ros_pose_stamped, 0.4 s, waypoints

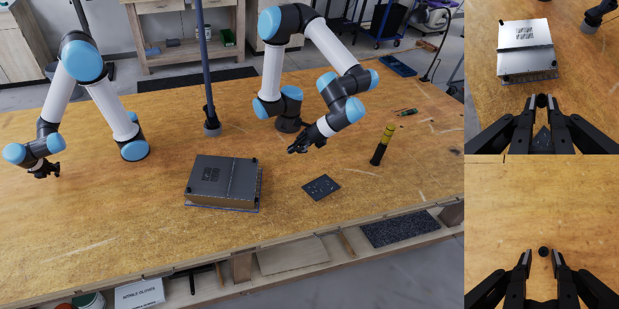R 151 -788 52, -50 0 -87, 0 100 0, 32. L 481 242 239, -33 -53 -78, -86 51 2, 16. Camera 1235 -185 999, -71 17 -69, 25 97 -2
right_pose: {position: {x: 0.1509, y: -0.7881, z: 0.0516}, orientation: {x: 0.002, y: -0.966, z: 0.000, w: 0.259}}
right_gripper: {position: 0.0319}
left_pose: {position: {x: 0.4809, y: 0.2421, z: 0.2393}, orientation: {x: 0.470, y: -0.818, z: 0.155, w: 0.292}}
left_gripper: {position: 0.0159}

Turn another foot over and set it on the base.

right_pose: {position: {x: 0.1507, y: -0.7882, z: 0.0515}, orientation: {x: 0.002, y: -0.966, z: 0.000, w: 0.258}}
right_gripper: {position: 0.0313}
left_pose: {position: {x: 0.5338, y: 0.0996, z: 0.1804}, orientation: {x: 0.324, y: -0.812, z: 0.176, w: 0.452}}
left_gripper: {position: 0.0125}
